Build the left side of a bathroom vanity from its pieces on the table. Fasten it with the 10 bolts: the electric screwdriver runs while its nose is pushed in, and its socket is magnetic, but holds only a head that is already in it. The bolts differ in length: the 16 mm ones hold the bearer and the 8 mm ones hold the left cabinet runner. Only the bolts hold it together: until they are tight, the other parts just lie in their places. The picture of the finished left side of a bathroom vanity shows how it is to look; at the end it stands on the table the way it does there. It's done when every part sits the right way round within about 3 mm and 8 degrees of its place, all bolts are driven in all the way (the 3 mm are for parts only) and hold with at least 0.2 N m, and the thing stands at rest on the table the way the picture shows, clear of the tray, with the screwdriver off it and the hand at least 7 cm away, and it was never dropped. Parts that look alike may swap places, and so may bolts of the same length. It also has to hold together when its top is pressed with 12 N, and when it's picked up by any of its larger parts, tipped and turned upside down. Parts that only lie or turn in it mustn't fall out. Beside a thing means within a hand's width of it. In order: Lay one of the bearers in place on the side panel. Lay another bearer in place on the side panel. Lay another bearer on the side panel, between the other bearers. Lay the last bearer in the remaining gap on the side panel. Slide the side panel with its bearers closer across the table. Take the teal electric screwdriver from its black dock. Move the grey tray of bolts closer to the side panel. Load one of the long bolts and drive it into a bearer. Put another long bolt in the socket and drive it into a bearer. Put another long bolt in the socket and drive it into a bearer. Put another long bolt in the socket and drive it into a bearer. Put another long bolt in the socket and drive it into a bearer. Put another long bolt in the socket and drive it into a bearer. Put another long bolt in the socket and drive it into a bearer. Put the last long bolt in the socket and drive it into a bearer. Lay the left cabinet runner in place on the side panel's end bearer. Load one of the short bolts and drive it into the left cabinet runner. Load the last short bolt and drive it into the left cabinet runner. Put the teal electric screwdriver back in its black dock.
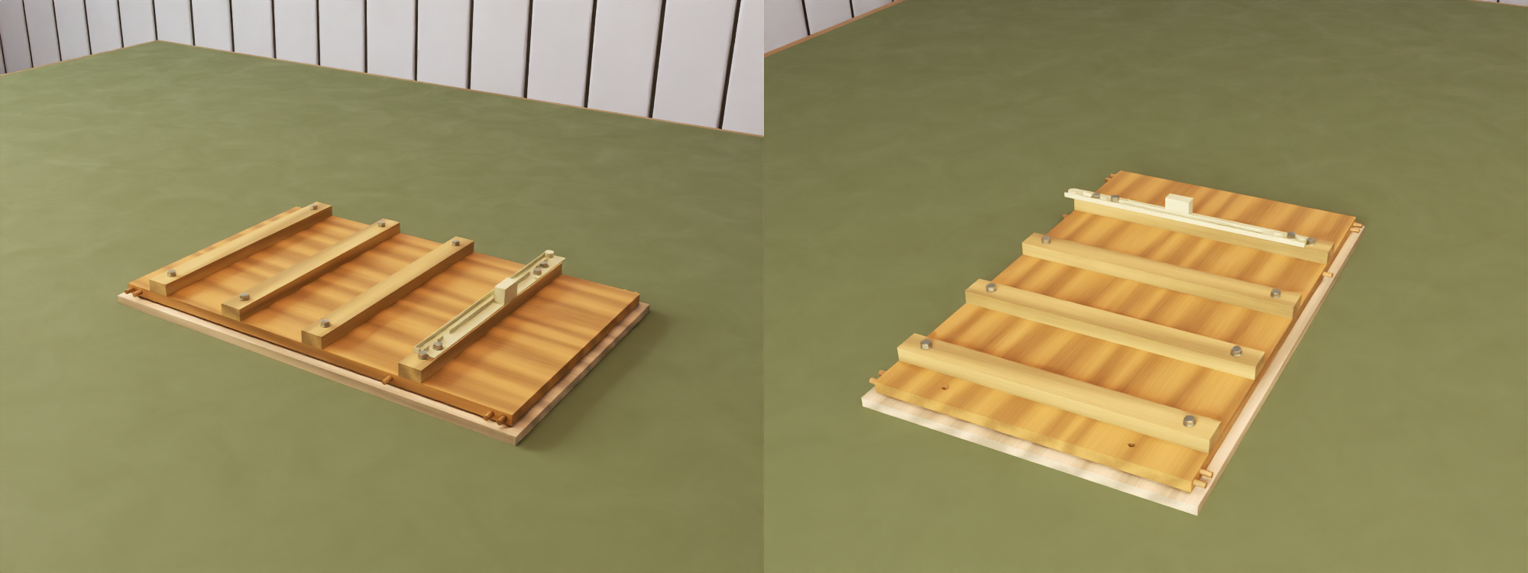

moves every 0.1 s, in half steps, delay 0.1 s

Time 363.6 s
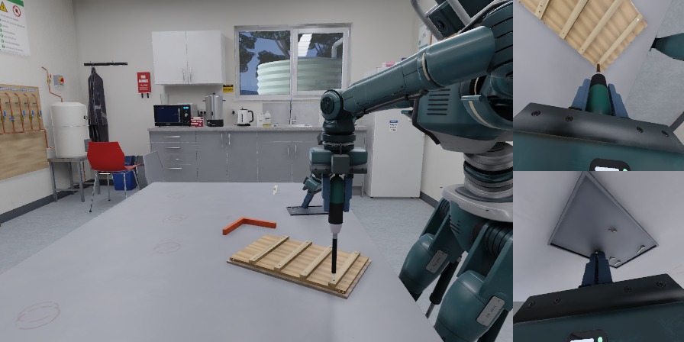C510 R547597572463590525445500416002e602500604 L543553421501600501600499493030e586477362

hold
L502498504
hold
L499498498
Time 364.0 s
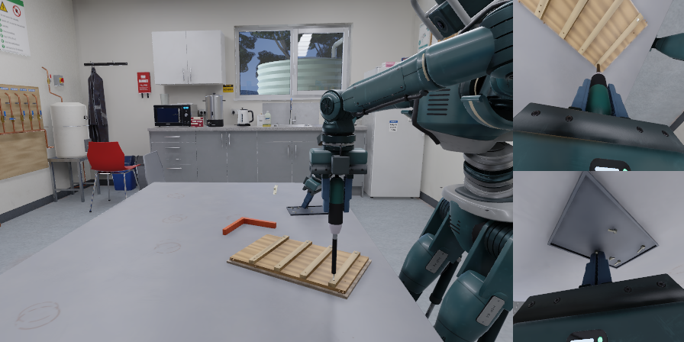C510 R547597572463590525445500416002e602500604 L543553422501600501600499493030e586477363

L497500497
L496500502
L498500505
L503500503
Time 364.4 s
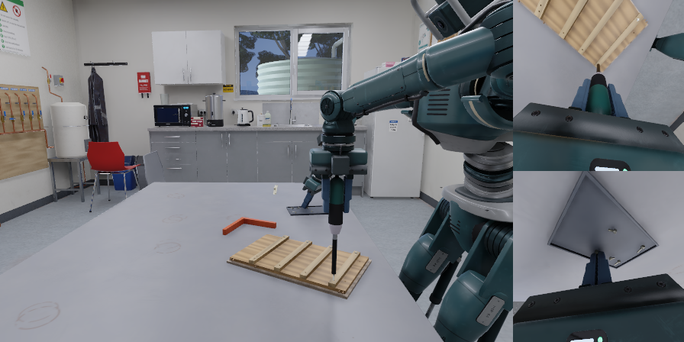C510 R547597572463590525445500416002e602500604 L542553422501600501600499493030e585477363

L504500498
L498500496
hold
L499500503
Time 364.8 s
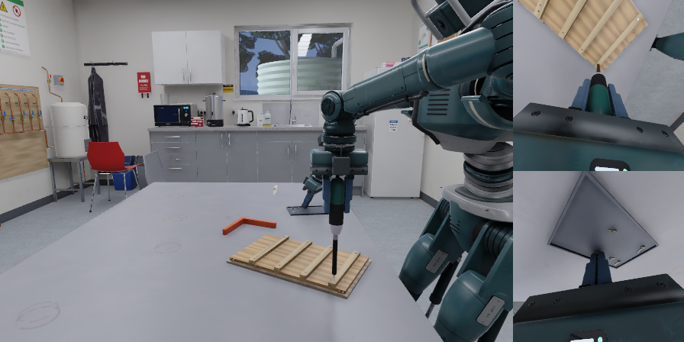C510 R547597572463590525445500416002e602500604 L542553421501600501600499493030e586478363

L502500504
hold
L502500499
hold
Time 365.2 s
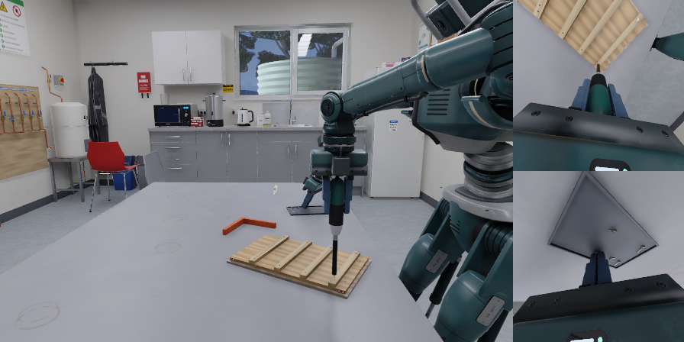C510 R547597572463590525445500416002e602500604 L543554422501600500600499493030e586478363

L500502500
hold
hold
hold
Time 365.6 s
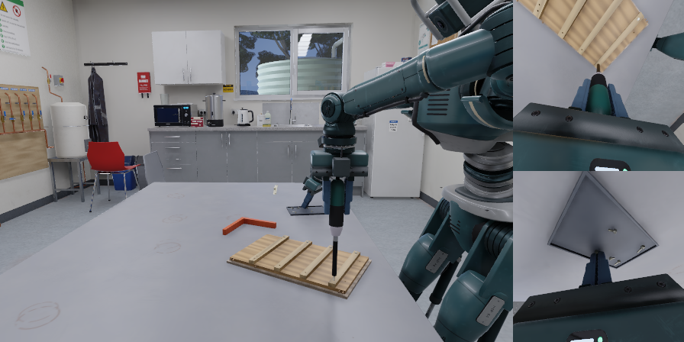C510 R547597572463590525445500416002e602500604 L543554421501600501600500493030e586478363

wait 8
R498502501
R498498501 L501502502
R498492496 L500504500
R499488487 L502504499
R500492485 L502502499
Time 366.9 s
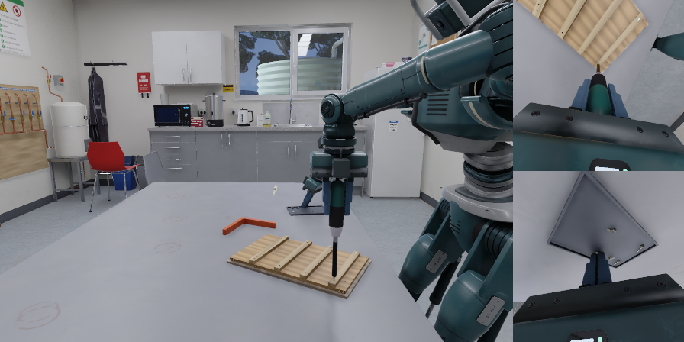C510 R547596571463590524445500416002e602499604 L543555422501600501600499493030e586478363

R500502489 L499502498
R499510494
R501510497 L499500503
R501506497500500500514 L502502504
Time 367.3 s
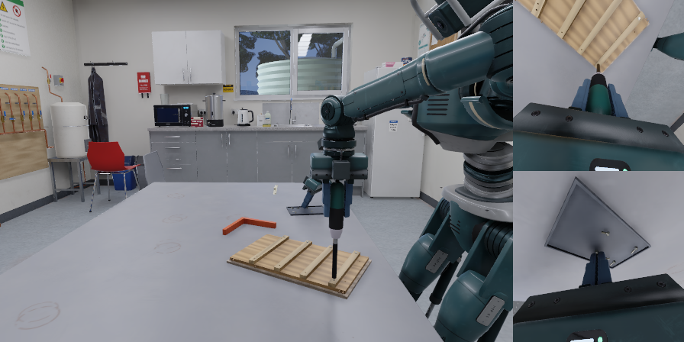C510 R546596569463590525445500416002e600500603 L543556421501600501600499493030e585478363

R502502499500500500508
L503506501
L502508499
R500502500497500497500 L501510497
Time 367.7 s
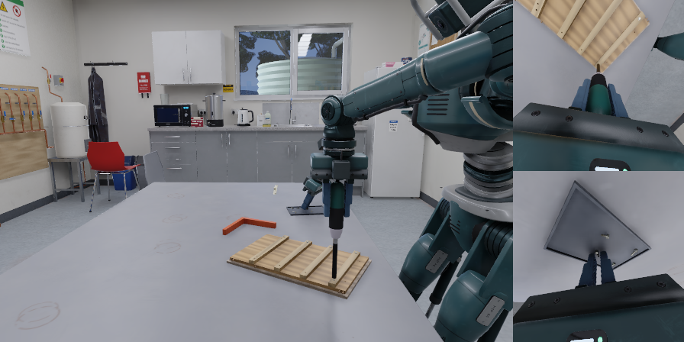C510 R547597569463590525445500416009e600500603 L543556422500600500600500493030e585478363

R500502500494500492500 L499512498
R500502500490500482500 L498512501
R500504500485500476500 L498512501
R502504499482500473500 L500512500
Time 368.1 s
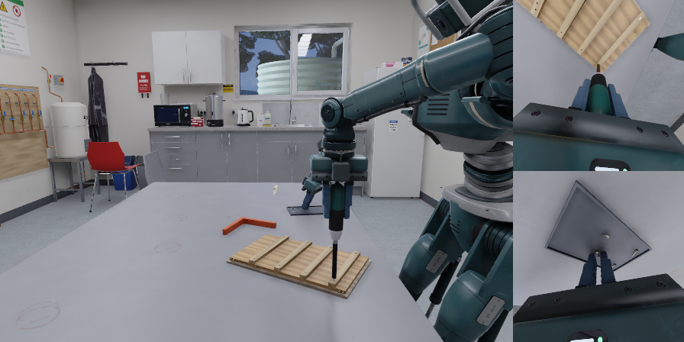C510 R547597569472594519445501416009e600498603 L543557422501600500600499493030e585479363

R502504499481500471500 L501512502
R500504500482500473500
R499504498482500475500
R497504499487500481500e485496491 L502512499
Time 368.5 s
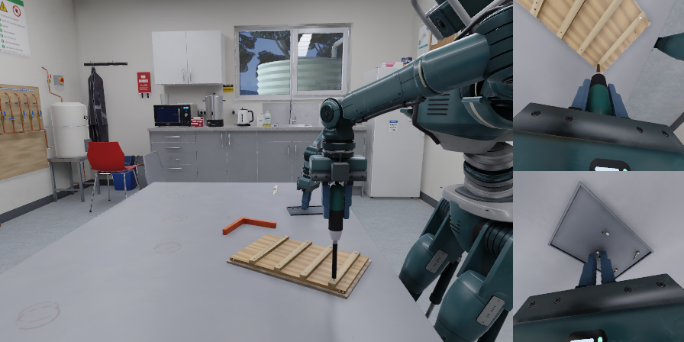C510 R547597569492600505445500416009e598497602 L543557422501600500600499493030e584479363

R497504499493500490500 Le500500500
L500512500
R498504501499502498500
L500512500
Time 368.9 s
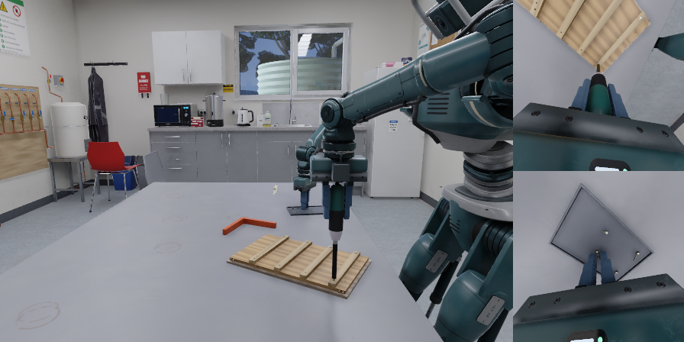C510 R547598569499600501445500416009e596496601 L543557422501600500600499493030e584478363

R498502501500500500491
hold
hold
hold
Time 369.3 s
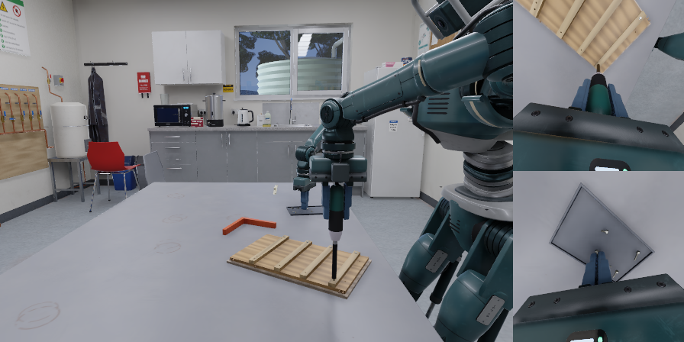C510 R547598569500600500445500417001e596496601 L543557422501600500600499493030e584478363

hold
hold
hold
L502510499
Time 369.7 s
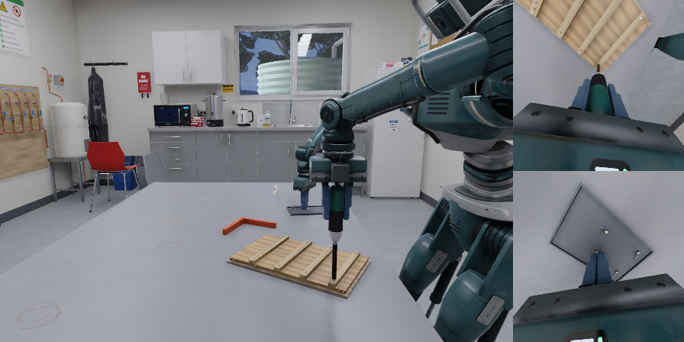C510 R547598569499600500445500417002e596496601 L543557422501600500600499493030e584478363

hold
hold
L500510500
hold
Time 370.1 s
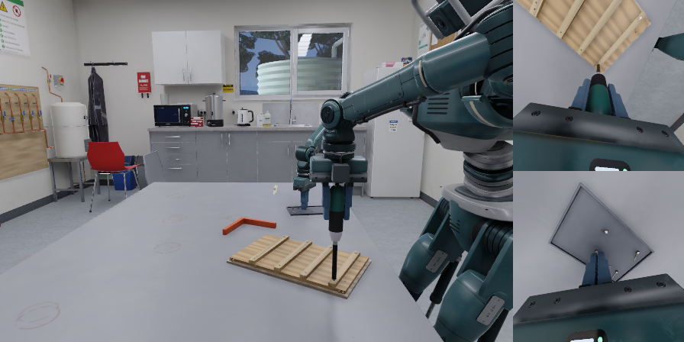C510 R547598569499600500445500417002e596496601 L543557422501600500600499493030e585478363

hold
L502510499
hold
hold
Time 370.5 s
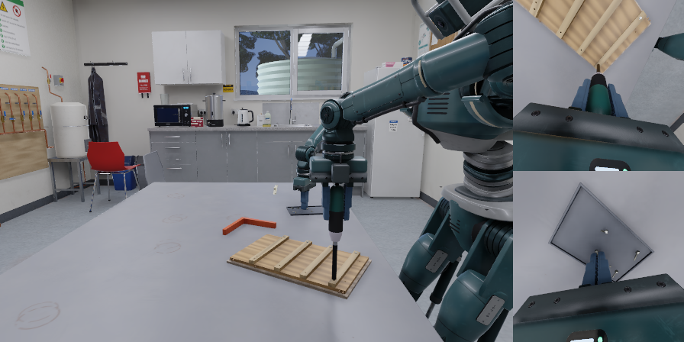C510 R547598569499600500445500417002e596496601 L543557422501600500600499493030e585478363

hold
L501510502
hold
L503512501
